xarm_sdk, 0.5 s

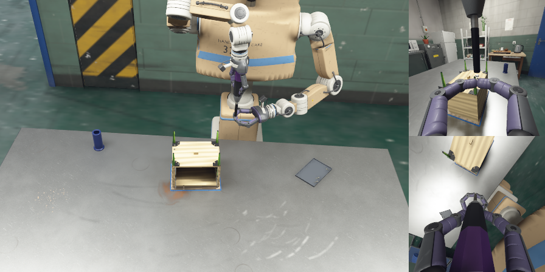R 284 -38 392, -4 4 -100, -87 -50 2, 26, tips 0 -26 145, 0 17 146. L 289 -40 237, 40 -92 0, -92 -40 0, 0, tips 0 7 129, 0 -6 130. Base. Camera 1726 -138 1416, -75 -1 -66, -4 100 3
right.set_servo_cartesian([283.8, -37.7, 392.2, 178.9, 3.1, -60.2])
right.set_gripper_position(176)
right.move_thumb(0.0, -25.5, 145.5)
right.move_index(0.0, 17.2, 145.8)
left.set_servo_cartesian([289.1, -39.9, 236.6, 149.8, -89.7, -36.2])
left.set_gripper_position(0)
left.move_thumb(0.0, 7.3, 129.3)
left.move_index(0.0, -5.8, 129.9)
base.move(0.0, 0.0, 0.0)

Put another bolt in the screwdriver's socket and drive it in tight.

right.set_servo_cartesian([283.8, -37.9, 393.4, 179.0, 3.1, -60.2])
right.set_gripper_position(74)
right.move_thumb(0.0, 0.8, 134.5)
right.move_index(0.0, -20.6, 121.9)
left.set_servo_cartesian([288.5, -39.7, 242.2, 143.1, -89.7, -29.3])
left.move_thumb(0.0, 5.5, 128.4)
left.move_index(0.0, -2.2, 127.1)
base.move(0.0, 0.1, 0.0)
